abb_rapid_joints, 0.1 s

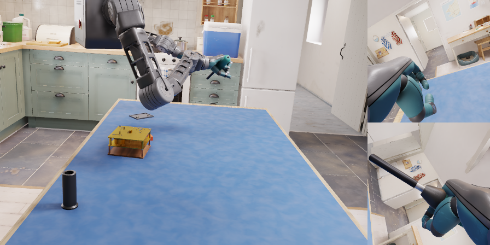R joints 13 29 -40 121 -35 -52 29, 571 -133 306, 76 -29 -58, 64 47 60, 0, tips 13 33 123, 19 38 120, 6 42 77, -10 38 74. L joints 47 67 -70 120 15 -39 77, 550 202 261, 33 -26 -91, -93 11 -36, 4, tips 17 -33 107, 18 -61 108, 7 -44 75, -10 -40 66. Torso joints 607. Base. Camera -305 -1647 567, 38 88 -28, 92 -38 6
T_ROB_R: MoveAbsJ [12.6,29.4,-39.9,120.6,-35.1,-52.4,28.6], vmax, fine, tool0;
T_ROB_R: g_MoveTo 0.0;
T_ROB_R: Set_thumb [13.2,33.2,122.7];
T_ROB_R: Set_index [19.0,38.1,120.5];
T_ROB_R: Set_middle [6.1,41.8,76.6];
T_ROB_R: Set_ring [-9.7,38.2,73.9];
T_ROB_L: MoveAbsJ [47.3,66.8,-69.9,120.4,15.1,-38.9,76.7], vmax, fine, tool0;
T_ROB_L: g_MoveTo 4.3;
T_ROB_L: Set_thumb [17.4,-33.0,106.7];
T_ROB_L: Set_index [18.0,-60.5,107.8];
T_ROB_L: Set_middle [6.6,-44.1,74.6];
T_ROB_L: Set_ring [-10.1,-40.0,65.6];
Set_torso [607.2];
Set_base [0.0,0.0,0.0];

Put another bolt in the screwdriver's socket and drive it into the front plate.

T_ROB_R: MoveAbsJ [12.6,29.6,-39.9,120.9,-34.5,-52.6,28.4], vmax, fine, tool0;
T_ROB_R: Set_thumb [30.1,70.2,103.6];
T_ROB_R: Set_index [24.0,15.9,104.5];
T_ROB_R: Set_middle [6.5,42.4,71.9];
T_ROB_R: Set_ring [-9.8,40.3,66.1];
T_ROB_L: MoveAbsJ [47.3,66.8,-69.9,120.5,15.0,-38.9,76.7], vmax, fine, tool0;
T_ROB_L: Set_thumb [17.4,-33.1,106.8];
T_ROB_L: Set_index [17.6,-60.6,107.7];
T_ROB_L: Set_ring [-10.1,-40.6,64.9];
Set_base [-10.0,-23.8,5.7];
